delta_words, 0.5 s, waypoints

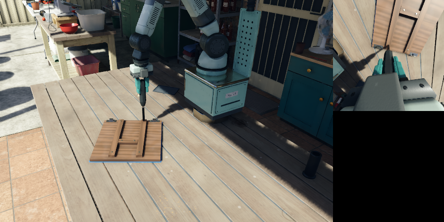R -111 529 1132, 0 100 0, -91 0 -40, 29. Camera 729, 0 49 87, 100 0 0

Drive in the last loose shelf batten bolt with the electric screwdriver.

R down 3 tipaway 0 close 29
